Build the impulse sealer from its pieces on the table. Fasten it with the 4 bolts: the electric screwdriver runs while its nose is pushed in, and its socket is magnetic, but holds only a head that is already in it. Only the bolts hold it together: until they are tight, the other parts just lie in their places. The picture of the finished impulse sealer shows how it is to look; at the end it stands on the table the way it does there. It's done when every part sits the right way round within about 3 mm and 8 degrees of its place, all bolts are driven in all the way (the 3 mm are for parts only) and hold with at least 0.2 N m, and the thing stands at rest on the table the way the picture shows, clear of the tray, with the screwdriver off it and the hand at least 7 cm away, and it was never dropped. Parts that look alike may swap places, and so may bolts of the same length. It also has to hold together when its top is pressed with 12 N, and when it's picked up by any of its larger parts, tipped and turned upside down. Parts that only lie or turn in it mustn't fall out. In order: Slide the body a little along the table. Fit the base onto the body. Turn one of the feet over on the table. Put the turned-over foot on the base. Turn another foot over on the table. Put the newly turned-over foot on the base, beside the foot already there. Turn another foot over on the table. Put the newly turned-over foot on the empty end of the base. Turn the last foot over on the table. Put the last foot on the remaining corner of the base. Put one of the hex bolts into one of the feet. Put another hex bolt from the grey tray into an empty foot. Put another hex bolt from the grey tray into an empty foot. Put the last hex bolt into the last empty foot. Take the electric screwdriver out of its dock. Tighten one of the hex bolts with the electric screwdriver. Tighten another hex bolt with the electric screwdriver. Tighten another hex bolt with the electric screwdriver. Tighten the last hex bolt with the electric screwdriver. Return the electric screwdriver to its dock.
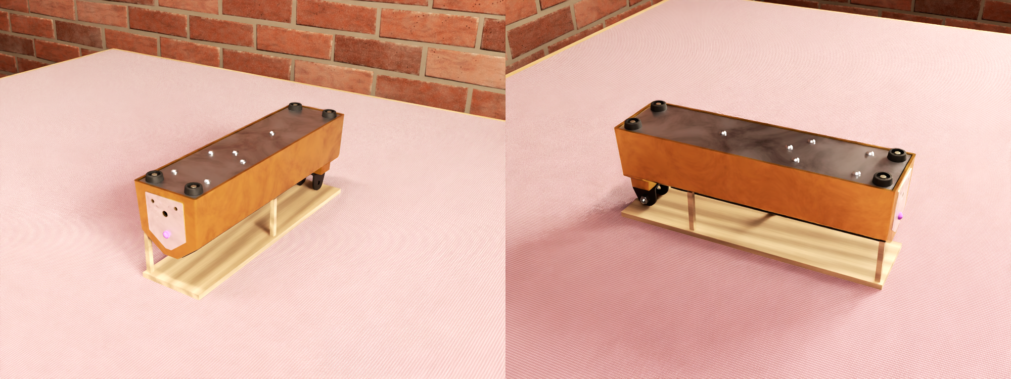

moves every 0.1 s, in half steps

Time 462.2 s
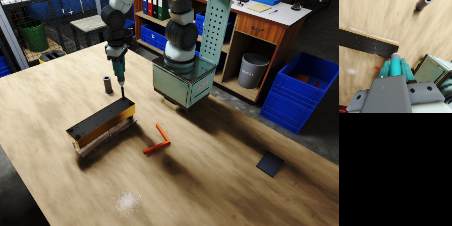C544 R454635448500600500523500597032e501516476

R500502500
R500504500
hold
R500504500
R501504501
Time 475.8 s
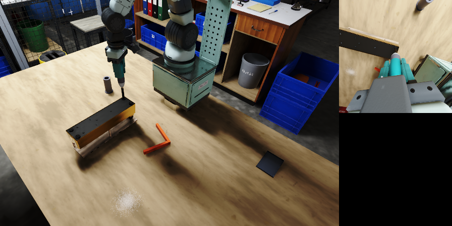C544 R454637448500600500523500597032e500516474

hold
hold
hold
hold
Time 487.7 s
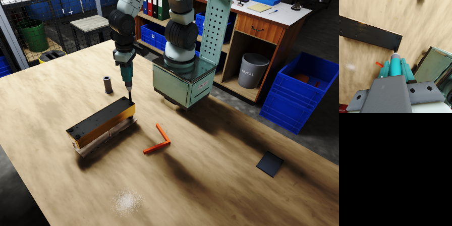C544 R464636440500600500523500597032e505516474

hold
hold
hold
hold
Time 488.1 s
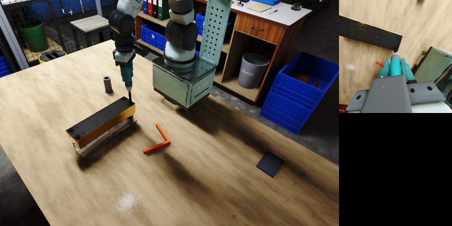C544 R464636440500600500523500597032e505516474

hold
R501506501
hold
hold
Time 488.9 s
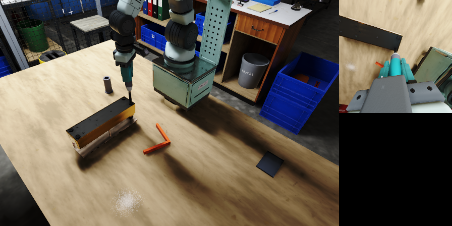C544 R464636440500600500523500597032e505516474

hold
hold
hold
hold
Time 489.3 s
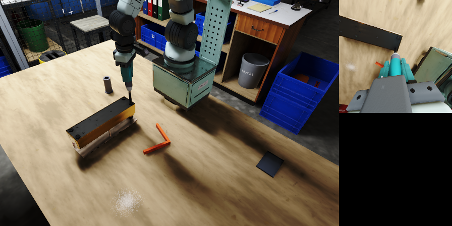C544 R464636440500600500523500597032e505516474

hold
hold
hold
R500506500
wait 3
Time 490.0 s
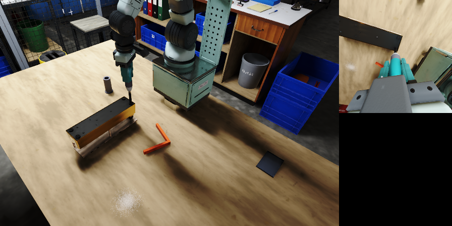C544 R464636440500600500523500597032e505516474

hold
hold
hold
R500506500
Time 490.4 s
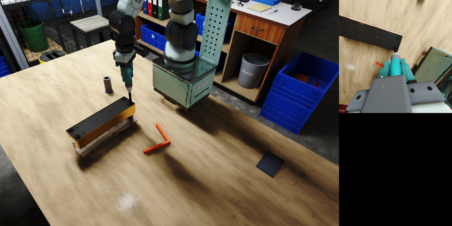C544 R464636440500600500523500597032e505516474

hold
hold
hold
hold
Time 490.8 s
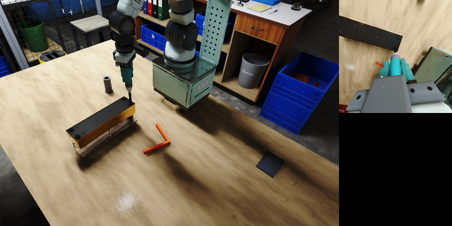C544 R464636439500600500523500597032e504516473

hold
hold
R500506500
hold
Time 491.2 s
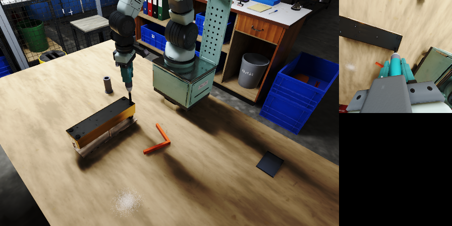C544 R464636439500600500523500597032e504516473

hold
hold
hold
hold
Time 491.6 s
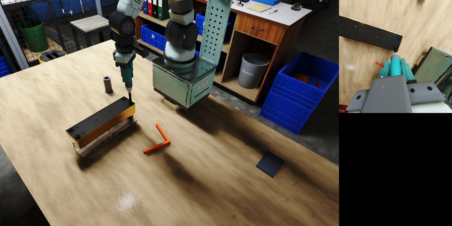C544 R464637439500600500523500597032e504516473

hold
R501506501
hold
R500504500
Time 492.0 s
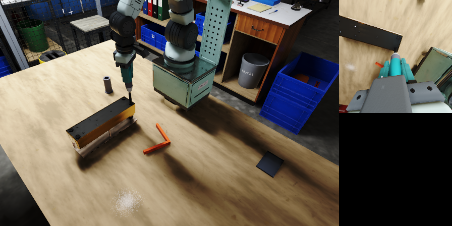C544 R464637440500600500523500597032e504516473

hold
hold
R499506501
hold
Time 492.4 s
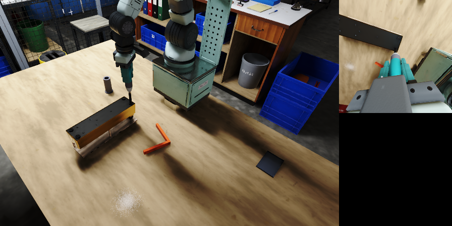C544 R464637440500600500521500598032e504516473

hold
hold
hold
hold
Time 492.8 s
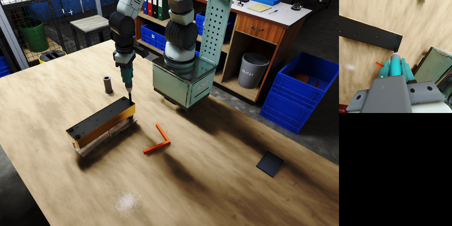C544 R464637440500600500523500597032e504516473

hold
hold
hold
R500506500
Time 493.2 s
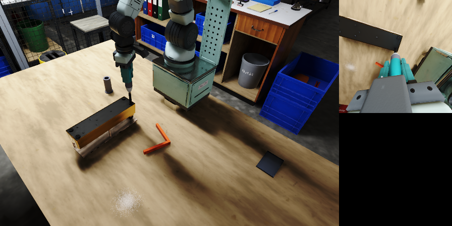C544 R464637440500600500523500597032e504516473

hold
R500504500
hold
hold
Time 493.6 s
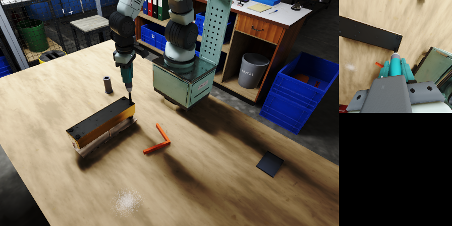C544 R464637440500600500523500597032e504516473

hold
R501506501
hold
hold
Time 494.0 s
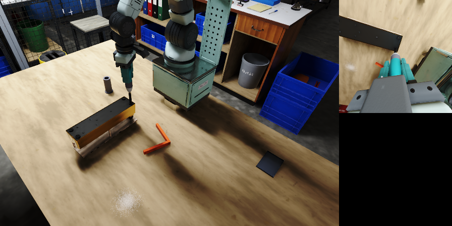C544 R464637440500600500523500597032e504516473

hold
hold
hold
hold
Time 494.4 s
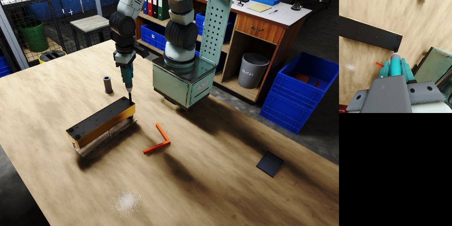C544 R464637440500600500523500597032e504516473

hold
hold
hold
hold
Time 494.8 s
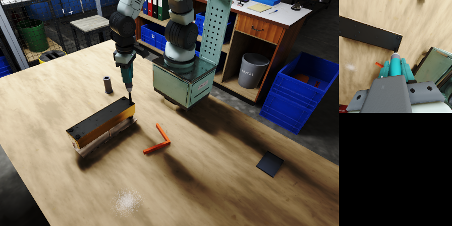C544 R464637440500600500523500597032e504516473

hold
hold
hold
hold
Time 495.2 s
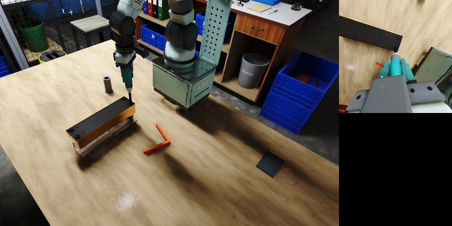C544 R464637440500600500523500597032e504516473

hold
hold
hold
hold
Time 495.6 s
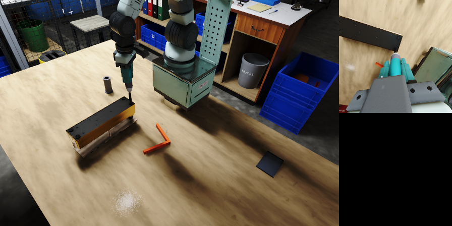C544 R464637440500600500523500597032e504516473

hold
hold
hold
hold
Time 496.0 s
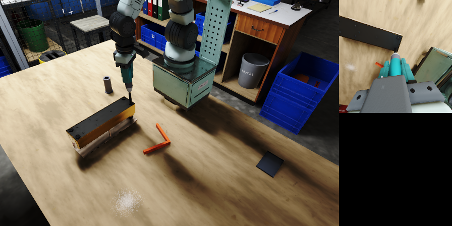C544 R464637440500600500523500597032e504516473

hold
hold
hold
hold
